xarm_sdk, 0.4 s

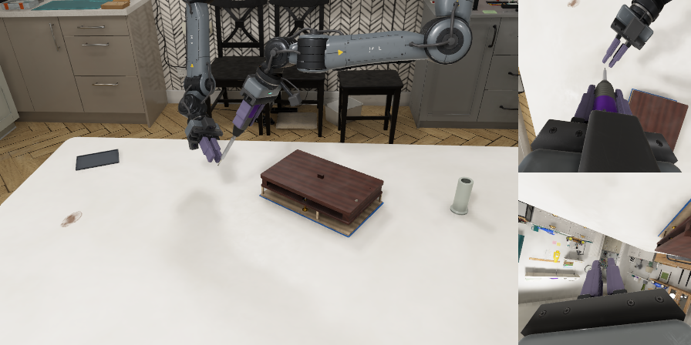R 335 -261 171, 54 77 -34, -82 40 -41, 14. L 312 -167 293, 23 -45 -86, -96 5 -28, 35. Base. Camera 1175 450 812, -70 -47 -54, -53 85 -5
right.set_servo_cartesian([334.7, -261.4, 171.1, -129.0, 57.8, -69.8])
right.set_gripper_position(122)
left.set_servo_cartesian([311.9, -166.9, 293.3, -162.3, -24.9, -100.6])
left.set_gripper_position(314)
base.move(0.0, 0.0, 0.0)

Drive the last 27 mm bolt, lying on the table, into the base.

right.set_servo_cartesian([320.3, -270.2, 174.4, -138.9, 62.1, -87.1])
left.set_servo_cartesian([287.9, -122.3, 289.5, -165.2, -21.2, -99.4])
left.set_gripper_position(227)
base.move(0.0, -0.1, 0.0)
